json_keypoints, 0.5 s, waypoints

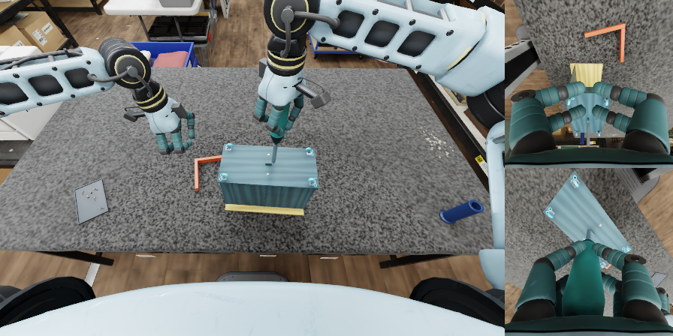R 440 -53 1110, 2 -1 -100, -70 71 -2, 6, tips 22 -11 128, 19 12 129, -19 4 126, -19 -8 127. L 455 173 1019, -1 -21 -98, 100 -7 0, 8, tips 19 12 109, 19 -12 109, -19 -12 110, -19 12 110. Base. Head 0 58. Camera 123 1 1435, 53 0 -85, 0 -100 0
{"right": {"points": [437.7, -52.3, 1230.2, 449.6, -62.6, 1110.5, 431.1, -43.7, 1110.0], "thumb": [22.4, -11.0, 128.1], "index": [18.6, 11.7, 128.8], "middle": [-18.6, 4.0, 126.0], "ring": [-18.6, -8.4, 127.3]}, "left": {"points": [456.5, 198.3, 1136.6, 468.8, 171.8, 1019.4, 440.8, 173.7, 1019.4], "thumb": [18.6, 12.3, 109.2], "index": [18.6, -11.9, 109.4], "middle": [-18.6, -11.6, 109.6], "ring": [-18.6, 12.2, 109.5]}, "base": [0.0, 0.0, 0.000], "head": [0.001, 1.013]}

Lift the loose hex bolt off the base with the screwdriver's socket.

{"right": {"points": [435.8, -46.9, 1246.1, 445.7, -54.7, 1126.4, 431.7, -40.5, 1125.9], "thumb": [18.4, 8.1, 117.8], "index": [18.6, -20.3, 107.3], "middle": [-18.6, -19.8, 109.2], "ring": [-18.6, 18.3, 109.1]}, "left": {"points": [456.4, 198.4, 1136.5, 468.8, 172.0, 1019.2, 440.8, 173.8, 1019.2], "thumb": [18.6, 11.9, 109.1], "index": [18.6, -11.2, 109.2], "middle": [-18.6, -11.3, 109.5], "ring": [-18.6, 12.3, 109.5]}}
